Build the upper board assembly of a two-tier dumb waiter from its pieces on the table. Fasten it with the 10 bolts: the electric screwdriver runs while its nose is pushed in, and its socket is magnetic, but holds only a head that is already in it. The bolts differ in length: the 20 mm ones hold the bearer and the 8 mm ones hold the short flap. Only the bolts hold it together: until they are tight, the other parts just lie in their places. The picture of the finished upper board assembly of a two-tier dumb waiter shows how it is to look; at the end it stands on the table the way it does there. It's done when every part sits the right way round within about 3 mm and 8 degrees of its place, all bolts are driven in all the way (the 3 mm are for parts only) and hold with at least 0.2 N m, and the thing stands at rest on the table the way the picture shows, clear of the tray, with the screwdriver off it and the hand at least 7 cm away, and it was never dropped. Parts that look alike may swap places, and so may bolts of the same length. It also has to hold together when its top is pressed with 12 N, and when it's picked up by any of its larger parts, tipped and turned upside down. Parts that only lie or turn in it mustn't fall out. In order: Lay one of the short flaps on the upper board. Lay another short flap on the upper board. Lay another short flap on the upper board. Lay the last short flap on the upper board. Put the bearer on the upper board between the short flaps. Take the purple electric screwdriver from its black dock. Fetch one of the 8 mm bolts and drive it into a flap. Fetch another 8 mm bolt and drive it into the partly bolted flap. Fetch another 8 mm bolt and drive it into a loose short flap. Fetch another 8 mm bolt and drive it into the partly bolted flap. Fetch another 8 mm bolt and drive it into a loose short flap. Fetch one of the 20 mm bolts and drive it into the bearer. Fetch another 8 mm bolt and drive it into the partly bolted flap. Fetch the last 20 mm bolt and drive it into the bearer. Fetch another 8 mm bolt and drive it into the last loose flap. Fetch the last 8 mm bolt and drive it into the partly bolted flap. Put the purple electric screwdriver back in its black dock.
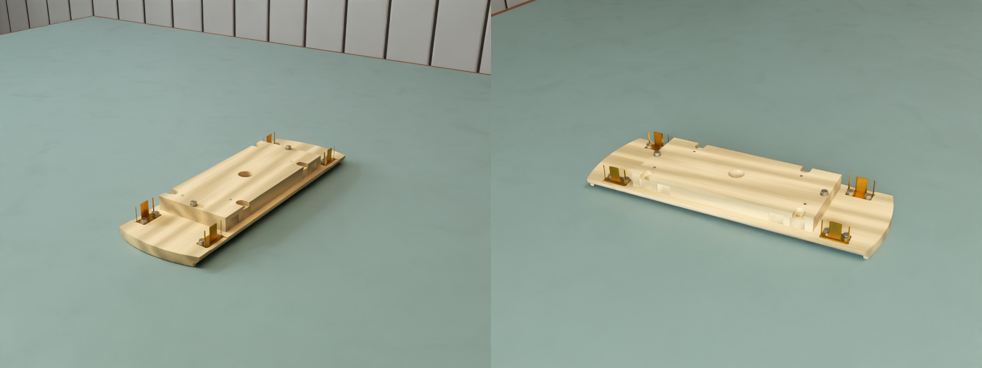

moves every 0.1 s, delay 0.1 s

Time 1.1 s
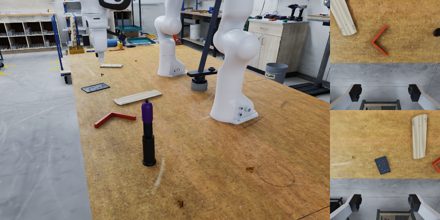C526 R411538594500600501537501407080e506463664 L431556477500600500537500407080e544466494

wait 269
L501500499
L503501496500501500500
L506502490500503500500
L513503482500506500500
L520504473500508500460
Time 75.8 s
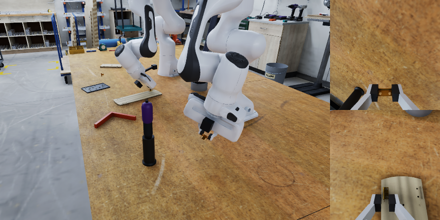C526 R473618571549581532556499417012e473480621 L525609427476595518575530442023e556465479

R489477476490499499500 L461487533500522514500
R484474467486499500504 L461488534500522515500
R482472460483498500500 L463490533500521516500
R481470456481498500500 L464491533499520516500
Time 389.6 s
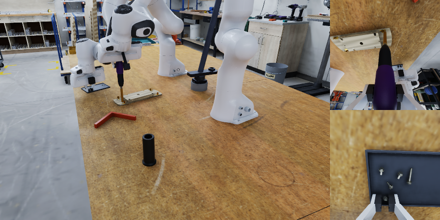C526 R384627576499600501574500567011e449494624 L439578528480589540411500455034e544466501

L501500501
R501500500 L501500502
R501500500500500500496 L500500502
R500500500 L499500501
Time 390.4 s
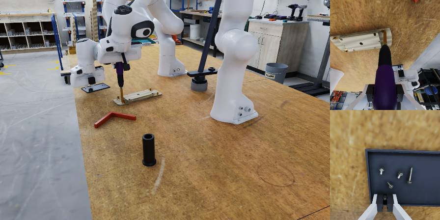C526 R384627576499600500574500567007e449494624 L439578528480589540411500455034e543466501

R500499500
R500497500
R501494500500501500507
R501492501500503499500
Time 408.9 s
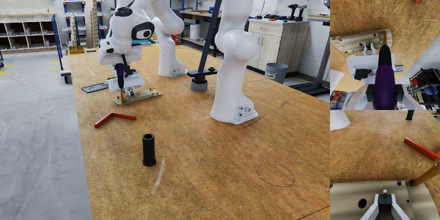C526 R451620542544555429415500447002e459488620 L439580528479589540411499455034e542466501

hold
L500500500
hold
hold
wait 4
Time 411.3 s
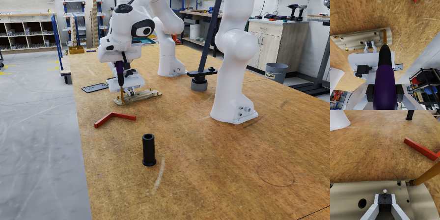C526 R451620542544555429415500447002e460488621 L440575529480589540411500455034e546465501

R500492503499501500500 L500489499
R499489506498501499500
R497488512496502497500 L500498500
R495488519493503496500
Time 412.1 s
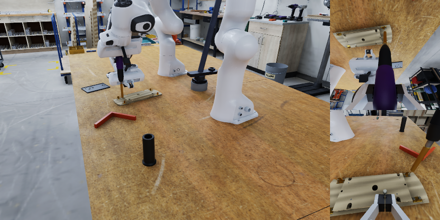C526 R447611559541536416410499456002e457482632 L440571531480589540411500455034e549465502

R495495526490503494500 L504488527
R497498516494502496500 L505484535
R498500509497501497500 L505480539
L506478541
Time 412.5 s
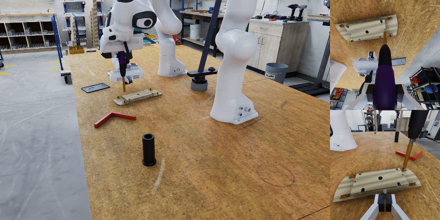C526 R446610567539526412409500459002e453483636 L442566543480589540411500455034e553464504

R500500501 L506479541
L505481542
L505485538
L505491529
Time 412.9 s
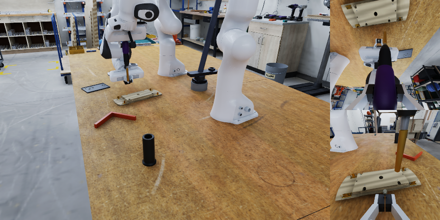C526 R446610567540525412409501459002e453483636 L444557561480589540411500455034e555464507

L505496520
L503501510
L501503504
L500504501
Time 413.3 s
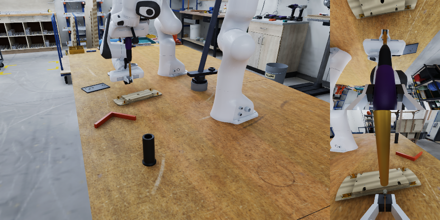C526 R446610567540525412409501459002e453483636 L446556568479589540411500455034e554464507

L500502501
L500501500
hold
hold
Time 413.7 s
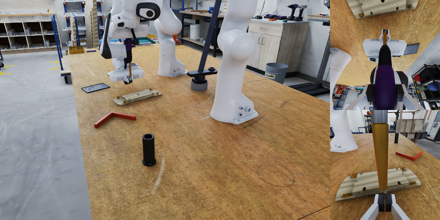C526 R446610567540525412409501459002e453483636 L446558568480589540411500455034e554464507

R500499500
hold
hold
hold
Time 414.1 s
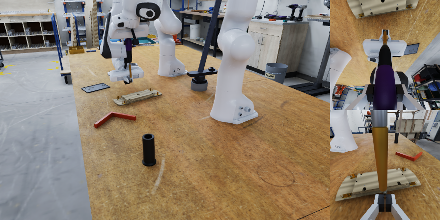C526 R446610567540525412409501459002e453483636 L446558568480589540411500455034e554464507

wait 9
L499501500
L499503499
L499504499
L499503499
L500503500
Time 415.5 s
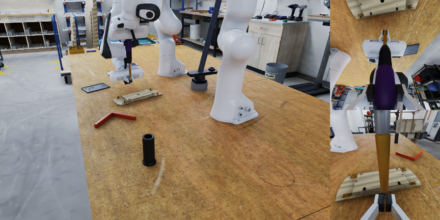C526 R446610567540525412409501459002e453483636 L446559568480589540411500455034e552464507

L500502500
L500501500
R500500500 L499501500
hold
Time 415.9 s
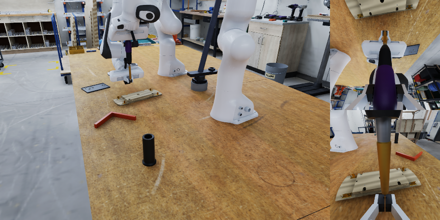C526 R446610567540525412409501459002e453483636 L445560568480589540411500455034e552465507

hold
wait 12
L500502500
L500503500
R500499500499500500500 L500505500
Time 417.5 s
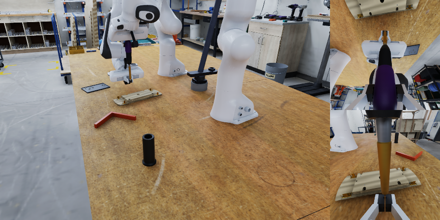C526 R446610567540525412409501459002e453483636 L445561568480589540411500455034e551465507

L499506501
L499506500
L499505500
hold
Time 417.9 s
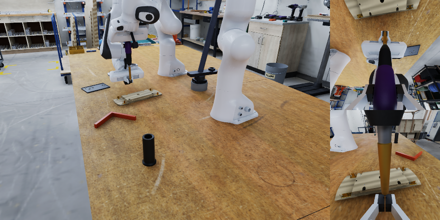C526 R446610567539525411409501459002e452483636 L445562568480589540411500455034e550465507

hold
hold
L500502500
L500500500
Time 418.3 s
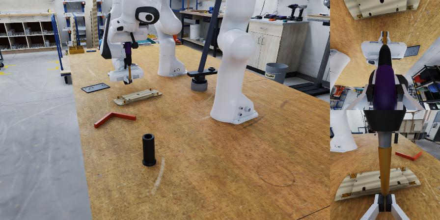C526 R446610567540525411409501459001e453483636 L445562568480590540411500455034e550465507

L500499500
L500498500
R500500500500500500500 L501498501
R500500500 L500499500500500500500
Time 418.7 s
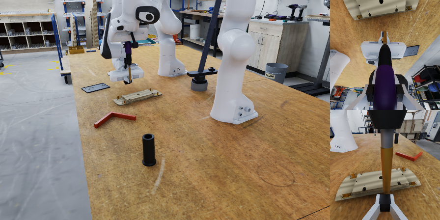C526 R446610567540524411409500459000e453483636 L445561568480589540411500455034e551465507

hold
hold
hold
hold
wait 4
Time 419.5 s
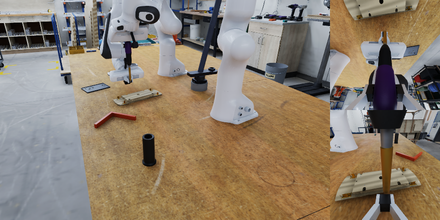C526 R446610567540524412409501459000e453483636 L445561568480590540411500455034e551465507

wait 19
R500500500500500500514
hold
hold
hold
hold
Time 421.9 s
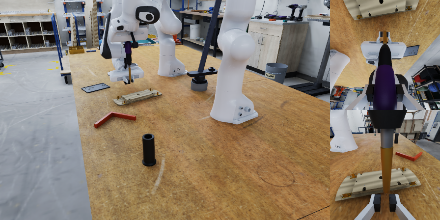C526 R446610567540524412409501459014e453483636 L445561568480590540411500455034e551465507

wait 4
R499500502
R498500506 L500498500
R495499511 L501497500
R493499514 L502497500
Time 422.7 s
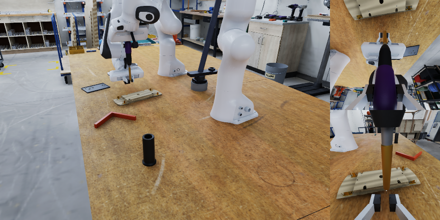C526 R445610570540525411409500459014e452483637 L445561568480590540411500455034e551465507

R491500517500500501500 L508501500
R489501518501499503500 L515504501
R485500517504497508500 L526509503
R481500514506496514505 L535514505501500500500
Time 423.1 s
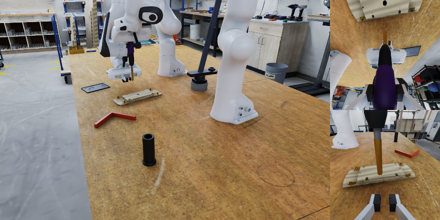C526 R440610577540529413409496458014e453481640 L452563568479589540411500455034e556464508

R478501512509493521500 L540518505
R475503512513490527500 L539519504
R472503513515487530500 L533517503500501500500
R470504514516485530500 L526515503
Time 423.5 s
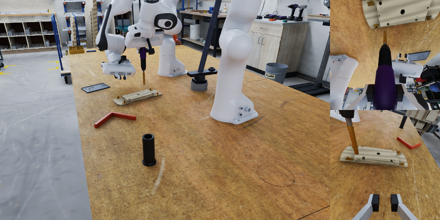C526 R429611583535556425422473443019e460476641 L468571570479589541411499455034e563464508

R469506515517483529500 L517510502
R468507515517481528500 L508505501
R468508514518479526500 L502502500
R467508514519478524500
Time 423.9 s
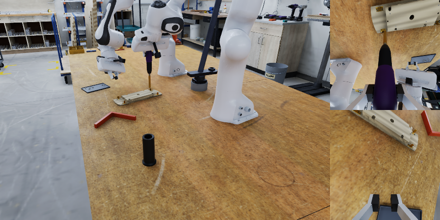C526 R416614590524584452456465417019e464475639 L472574571479589541410500456034e564464509

R468509514519478522500 L500499500
R469509513519478519500
R471509512519479517500
R474509512518480515500
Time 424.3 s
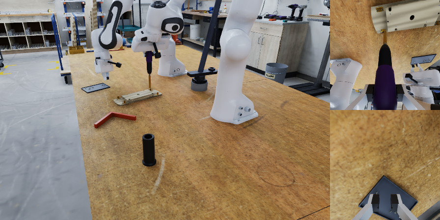C526 R402617596510598483495484401019e463478633 L472574571479589541410500456034e564464509

R480510509514484511500
R486511506510489507500
R493510503506495504500
R498506500
